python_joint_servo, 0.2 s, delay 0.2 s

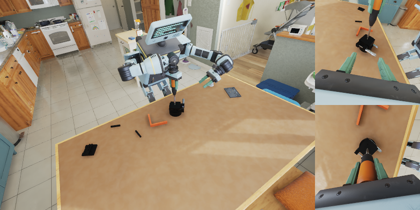R joints 136 33 -88 103 105 -97 147, 480 -127 1013, 0 0 -100, -97 -26 0, 36. L joints 103 38 -64 84 127 -77 115, 540 92 977, -23 -81 -53, -96 27 0, 60. Torso joints 364. Base. Camera 1266 -642 1617, -71 33 -63, 50 86 -11
right.servo_j([2.369, 0.570, -1.533, 1.799, 1.836, -1.700, 2.564])
right.gripper.move(0.036)
left.servo_j([1.796, 0.667, -1.115, 1.465, 2.211, -1.343, 2.010])
left.gripper.move(0.060)
torso.move(0.364)
base.move(0.000, 0.000, 0.000)

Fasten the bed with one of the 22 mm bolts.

right.servo_j([2.359, 0.571, -1.536, 1.804, 1.828, -1.693, 2.566])
right.gripper.move(0.026)
